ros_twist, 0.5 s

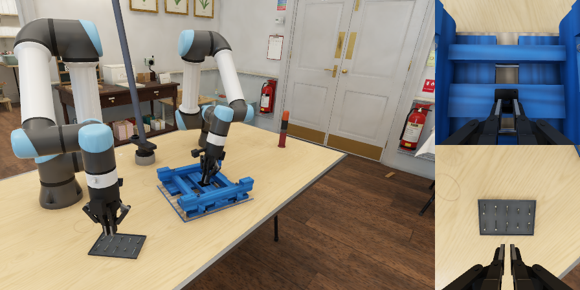R 475 -424 106, -1 1 -100, 77 63 0, 9. L 415 23 72, -7 -26 -96, -97 26 0, 17. Camera 1106 -685 624, -62 69 -38, 73 68 4

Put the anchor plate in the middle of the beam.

right_twist: {linear: {x: 0.000, y: 0.000, z: 0.000}, angular: {x: 0.00, y: 0.00, z: 0.00}}
right_gripper: {position: 0.009}
left_twist: {linear: {x: 0.000, y: 0.000, z: 0.008}, angular: {x: 0.00, y: 0.00, z: 0.00}}
left_gripper: {position: 0.027}
